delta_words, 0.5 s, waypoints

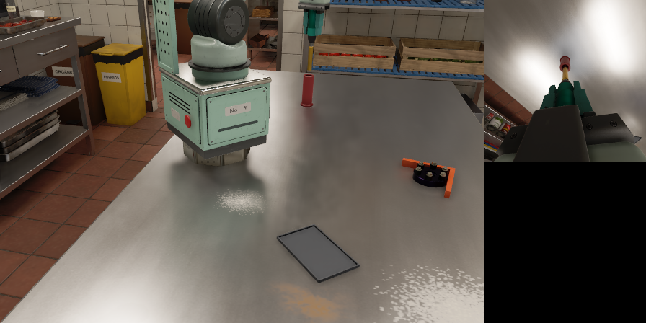R 245 287 1543, 1 100 1, 81 0 -58, 33. Camera 1318, 0 46 89, 100 0 0

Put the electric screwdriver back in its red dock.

R down 66 away 1 close 33
